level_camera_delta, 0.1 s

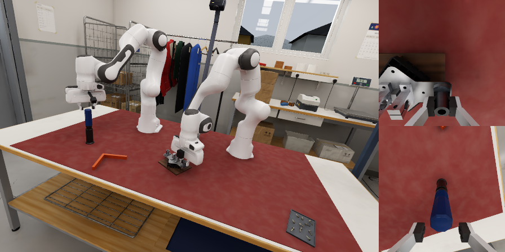R -546 348 1033, 0 100 0, -69 0 -73, 50. L 45 520 845, 1 100 1, 72 0 -69, 18. Camera 576, 5 35 94, 99 -13 0

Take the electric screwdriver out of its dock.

R500517501500501500500 L500500500500500500482
